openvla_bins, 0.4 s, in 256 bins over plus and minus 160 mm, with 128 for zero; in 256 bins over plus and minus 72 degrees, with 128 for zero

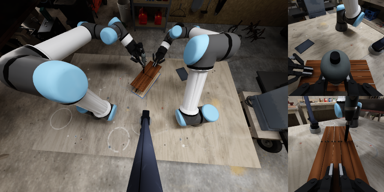R 100 -289 864, -49 85 19, -83 -52 21, 10. L -9 -261 715, 61 63 48, -56 77 -30, 31. Camera 839, 0 -37 -93

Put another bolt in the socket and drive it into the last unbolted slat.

130 122 124 128 128 128 28 128 126 122 128 128 128 31
